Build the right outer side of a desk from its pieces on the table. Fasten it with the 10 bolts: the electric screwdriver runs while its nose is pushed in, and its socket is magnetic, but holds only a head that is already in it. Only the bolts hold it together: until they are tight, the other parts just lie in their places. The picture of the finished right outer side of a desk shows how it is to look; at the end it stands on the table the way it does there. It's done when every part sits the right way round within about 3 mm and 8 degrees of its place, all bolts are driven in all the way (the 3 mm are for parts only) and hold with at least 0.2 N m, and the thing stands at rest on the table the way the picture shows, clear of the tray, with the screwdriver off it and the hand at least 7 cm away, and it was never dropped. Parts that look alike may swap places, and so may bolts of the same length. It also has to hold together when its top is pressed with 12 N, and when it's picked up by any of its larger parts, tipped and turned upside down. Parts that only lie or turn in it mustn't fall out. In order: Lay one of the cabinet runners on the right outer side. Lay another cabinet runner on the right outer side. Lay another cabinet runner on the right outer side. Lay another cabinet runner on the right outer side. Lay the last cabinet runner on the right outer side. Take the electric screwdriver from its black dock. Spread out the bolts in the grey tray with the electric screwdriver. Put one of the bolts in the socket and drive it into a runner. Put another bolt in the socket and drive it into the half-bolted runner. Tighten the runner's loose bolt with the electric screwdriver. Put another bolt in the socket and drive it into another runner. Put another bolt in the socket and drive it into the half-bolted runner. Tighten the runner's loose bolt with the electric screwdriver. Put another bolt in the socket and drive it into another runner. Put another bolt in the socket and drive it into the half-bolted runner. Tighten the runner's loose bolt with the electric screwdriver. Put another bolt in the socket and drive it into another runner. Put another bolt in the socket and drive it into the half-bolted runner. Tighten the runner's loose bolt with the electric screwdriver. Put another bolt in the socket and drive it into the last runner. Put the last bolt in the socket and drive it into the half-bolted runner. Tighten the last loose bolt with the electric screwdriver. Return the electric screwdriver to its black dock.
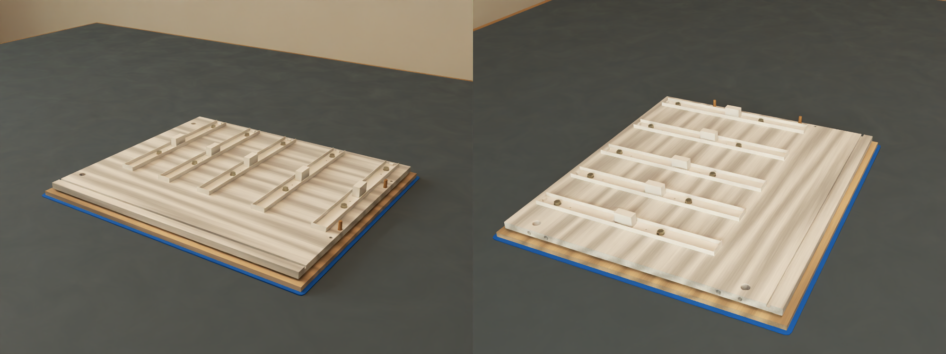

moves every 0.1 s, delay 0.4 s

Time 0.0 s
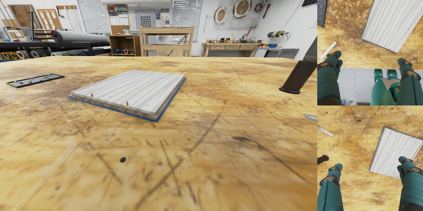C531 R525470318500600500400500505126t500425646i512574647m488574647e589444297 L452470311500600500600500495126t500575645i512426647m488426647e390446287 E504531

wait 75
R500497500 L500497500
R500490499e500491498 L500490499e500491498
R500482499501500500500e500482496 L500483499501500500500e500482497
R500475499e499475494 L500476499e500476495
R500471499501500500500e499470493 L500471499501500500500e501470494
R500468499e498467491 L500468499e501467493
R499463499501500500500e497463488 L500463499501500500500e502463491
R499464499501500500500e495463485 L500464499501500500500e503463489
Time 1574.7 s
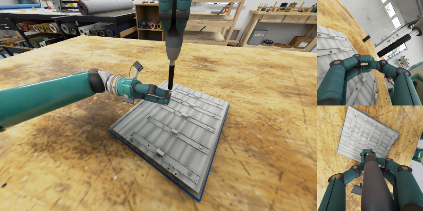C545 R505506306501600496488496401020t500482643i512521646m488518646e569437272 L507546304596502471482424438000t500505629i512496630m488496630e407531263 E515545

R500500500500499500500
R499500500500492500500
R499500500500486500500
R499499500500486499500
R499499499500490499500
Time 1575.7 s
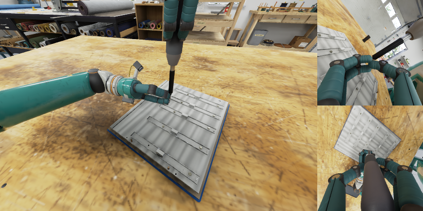C545 R505509306502600496507496400020t500482643i512521646m488518646e569439273 L507546304596502471482424438000t500505629i512496630m488496630e407531263 E515545

R500500500501518500500
R500500500501517500500
R500500499500514500500 Lm500502499
R500500499500510500500
R501500499
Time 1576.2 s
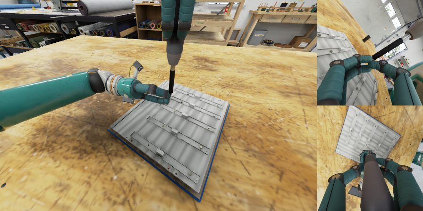C545 R506509306501600496490496401020t500482643i512521646m488518646e570438273 L507546304596502471482424438000t500505629i512496630m488496630e407531263 E515545

R501500500500498500500
R500500500500492500500
R499500500499486500500
R499500499499485500500
R499499500500490500500
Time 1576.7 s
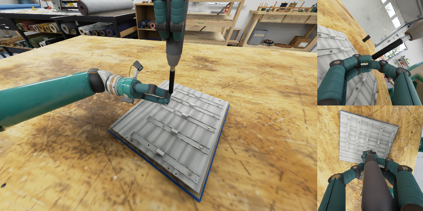C545 R506509306500600497468497405020t500482643i512521646m488518646e570437272 L507546304596502471482424438000t500505629i512496630m488496630e407531263 E515545

hold
R500497500
R500495500
R499493501
R499492501
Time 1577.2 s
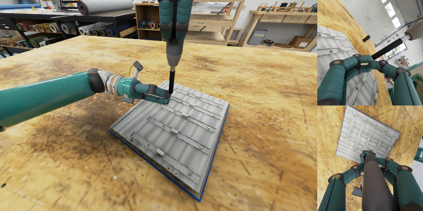C545 R506509306501600496487496401020t500482643i512521646m488518646e570438273 L507546304596502471482424438000t500505629i512496630m488496630e407531263 E515545

R499494500
L500501500
hold
hold
hold
